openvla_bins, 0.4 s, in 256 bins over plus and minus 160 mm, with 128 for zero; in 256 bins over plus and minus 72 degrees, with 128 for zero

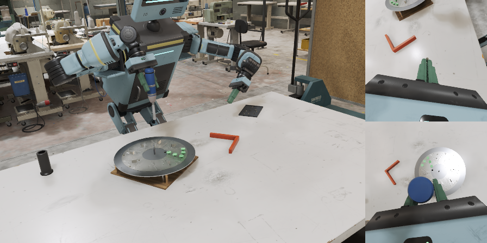R -119 -132 1239, 39 92 -1, -74 30 -60, 34. L 229 -101 1569, -52 83 -19, -37 -1 93, 2. Base. Camera 645, -6 -92 -39

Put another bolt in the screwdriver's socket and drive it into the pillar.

181 94 162 128 128 128 0 95 110 96 126 93 165 0 128 128 128
